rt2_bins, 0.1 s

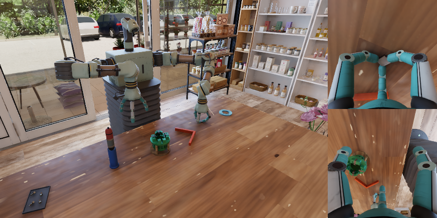R 402 -191 959, 0 0 -100, -86 52 0, 142, tips 0 -82 146, 71 41 147, -71 41 147. L 461 278 759, 0 -1 -100, 57 82 0, 21, tips 0 20 131, 16 -9 131, -16 -9 131. Base. Camera 1253 -606 1460, -72 52 -46, 59 81 -1

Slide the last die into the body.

0 128 128 128 128 128 128 0 128 128 128 128 128 128 128 128 128 128 128 128 128 128 128 243 128 128 128 128 128 128 128 128 128 128 128 128
